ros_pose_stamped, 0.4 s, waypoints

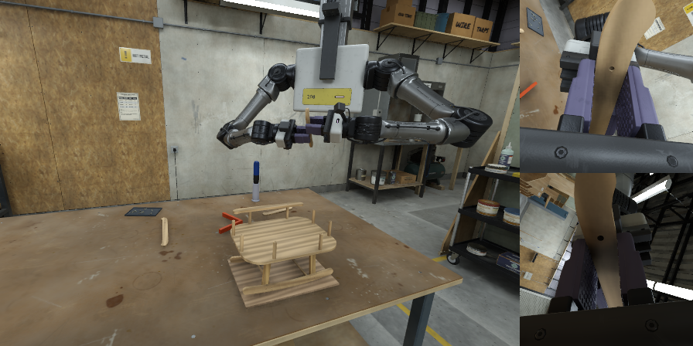R 384 -10 436, 0 100 0, -71 0 71, 21. L 421 6 473, -1 -100 1, -71 1 70, 22. Base. Camera 1244 167 519, -90 -37 -25, -38 92 3
right_pose: {position: {x: 0.3839, y: -0.0100, z: 0.4359}, orientation: {x: -0.273, y: 0.654, z: 0.653, w: 0.270}}
right_gripper: {position: 0.0207}
left_pose: {position: {x: 0.4208, y: 0.0063, z: 0.4728}, orientation: {x: 0.649, y: -0.273, z: 0.271, w: 0.657}}
left_gripper: {position: 0.0218}
base: {forward: 0.0000, left: 0.0000, turn_left: 0.000}

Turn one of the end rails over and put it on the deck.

right_pose: {position: {x: 0.3839, y: -0.0100, z: 0.4360}, orientation: {x: -0.273, y: 0.653, z: 0.653, w: 0.270}}
right_gripper: {position: 0.0417}
left_pose: {position: {x: 0.4208, y: 0.0064, z: 0.4729}, orientation: {x: 0.649, y: -0.273, z: 0.271, w: 0.657}}
left_gripper: {position: 0.0158}
